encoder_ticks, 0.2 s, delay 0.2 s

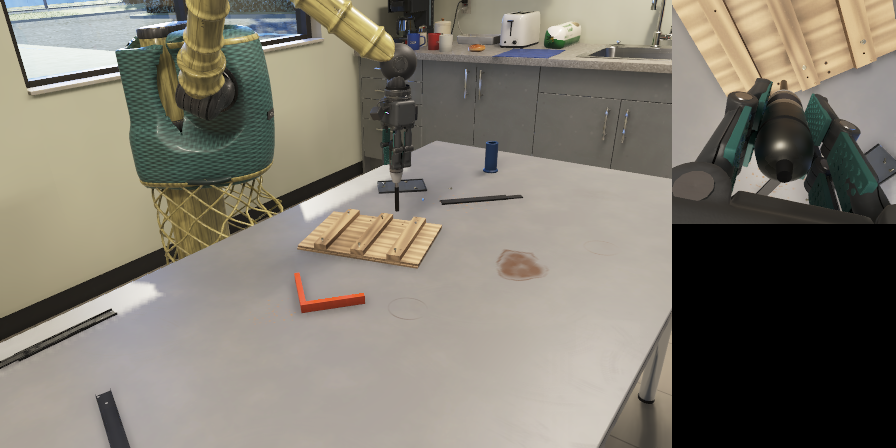R joints 154 30 0 106 -38 -52 -26, 680 -443 951, -3 -4 -100, -61 79 -1, 33. Torso joints 528. Base. Camera 831 -1718 1374, -22 88 -42, 98 21 -6
3803,2393,2048,3256,1613,1452,1756,33,528,0,0,2048

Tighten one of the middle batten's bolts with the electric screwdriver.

3823,2381,2027,3302,1618,1478,1816,23,528,0,0,2048
